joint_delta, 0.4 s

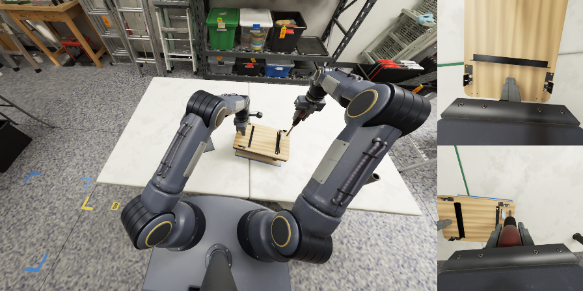R joints 4 42 -12 65 -13 69 -8, 579 -348 248, 2 0 -100, 0 -100 0, 35. L joints -33 73 -20 60 15 55 97, 560 -90 113, -4 -20 -98, -98 18 0, 0. Torso joints 560. Base. Camera 41 5 798, 52 5 -85, 10 -100 0

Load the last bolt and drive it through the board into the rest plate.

R502503500499501500499466 L501501500499500500500500 B500500500
